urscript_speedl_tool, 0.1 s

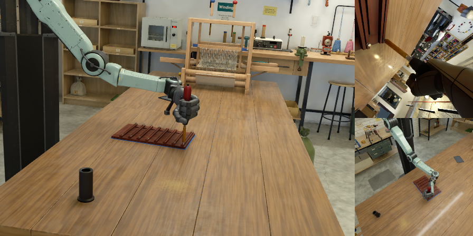R 32 410 1465, -38 7 -92, 92 11 -37, 0, tips 44 78 122, 27 50 78, 7 48 78, -13 43 74. Base. Camera 566, 2 28 96, 100 -7 0

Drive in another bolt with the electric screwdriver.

speedl(in_tool([0.008, 0.002, 0.007, 0.00, 0.00, 0.00]), a=5)
rq_move(255)
set_thumb([0.000, 0.000, 0.000])
set_index([0.000, 0.000, 0.000])
set_middle([0.009, 0.000, 0.000])
set_ring([0.000, 0.000, 0.000])
set_base([0.000, 0.000, 0.00])
